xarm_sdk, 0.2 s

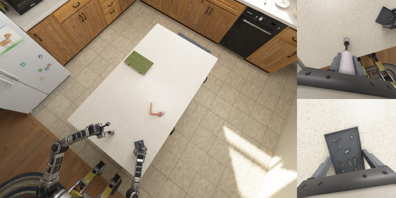R 603 -148 14, 11 13 -99, 76 -65 0, 96. L 558 186 289, 0 -1 -100, -54 -84 0, 34. Base. Camera 711 -116 1364, 26 14 -95, 58 -82 4
right.set_servo_cartesian([602.7, -147.6, 14.3, -179.8, -9.9, 49.4])
right.set_gripper_position(740)
left.set_servo_cartesian([557.8, 185.5, 288.8, 179.8, -0.2, -32.7])
left.set_gripper_position(261)
base.move(0.0, 0.0, 0.0)

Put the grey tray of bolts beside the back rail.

right.set_servo_cartesian([602.2, -147.5, 18.8, -179.7, -9.9, 49.4])
right.set_gripper_position(661)
left.set_servo_cartesian([552.9, 186.8, 289.8, 179.8, -0.2, -31.4])
left.set_gripper_position(184)
